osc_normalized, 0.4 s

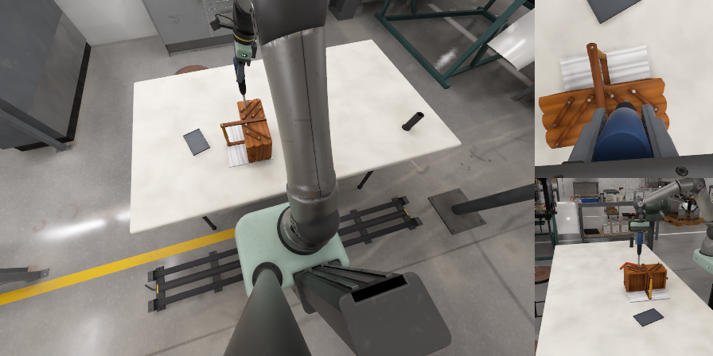R 616 63 351, 4 26 -97, 99 -14 0, 34. Base. Camera -11 134 805, 39 -11 -91, -28 -96 0

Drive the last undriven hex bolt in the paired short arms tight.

[0.038, 0.026, -0.022, 0.000, 0.000, 0.000, 0.56, 0.000, 0.000, 0.000]
